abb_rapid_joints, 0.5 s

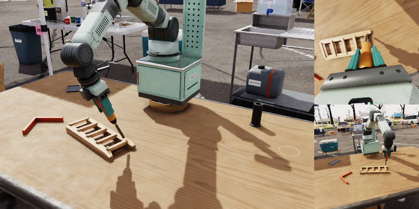R joints -6 55 -2 71 10 74 15, 523 42 188, -36 11 -93, 27 96 1, 34. Camera 1232 675 616, -78 -47 -40, -52 86 0
MoveAbsJ [-5.5,55.3,-1.9,71.1,9.6,74.5,15.4], vmax, fine, tool0;
g_MoveTo 34.0;

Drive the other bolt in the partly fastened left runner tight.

MoveAbsJ [-10.0,44.4,-5.2,86.6,6.3,52.0,17.7], vmax, fine, tool0;
g_MoveTo 0.0;
